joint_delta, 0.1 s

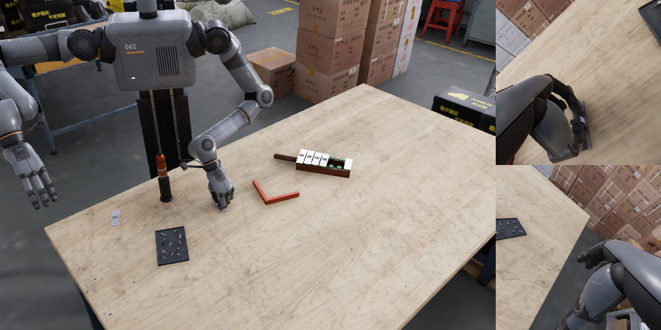R joints 26 91 -33 118 85 -45 7, 556 -322 259, 0 0 -100, 87 50 0, 96, tips 17 -13 122, 29 106 123, 6 107 125, -18 107 121. L joints -2 38 -52 112 -16 -80 91, 423 177 2, -1 0 -100, -87 -50 0, 0, tips 17 -34 107, 25 -54 108, 6 -44 66, -13 -41 59. Torso joints 702. Base. Camera 1529 95 991, -80 13 -59, 17 99 -1

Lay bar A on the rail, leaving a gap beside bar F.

Rt500500500i500500500m500500500r500500500 L500500500501501499499500t501496499i500503498m500500499r500499499 B500500500
